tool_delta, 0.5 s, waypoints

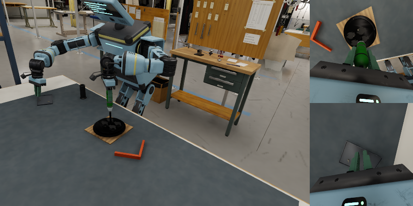R -752 651 1212, -7 98 -16, -90 0 43, 12. L -206 500 961, 2 100 1, -38 0 92, 33. Base. Camera 1466, 4 47 88, 100 -10 0

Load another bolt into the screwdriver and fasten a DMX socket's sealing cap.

R500500500 L500500503500501500467 B500500500
